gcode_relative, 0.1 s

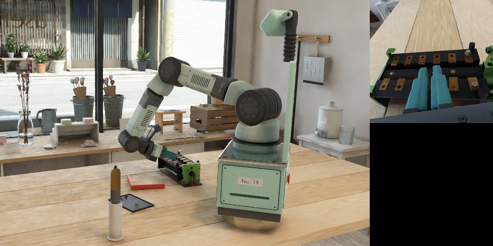R 374 -328 99, -57 -72 -39, -78 62 0, 8. Camera -153 1513 623, 25 -95 -20, -97 -26 3

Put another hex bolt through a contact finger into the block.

G91 G1 X0.0 Y0.2 Z-1.7 A0.0 B0.0 C0.0 S5.8
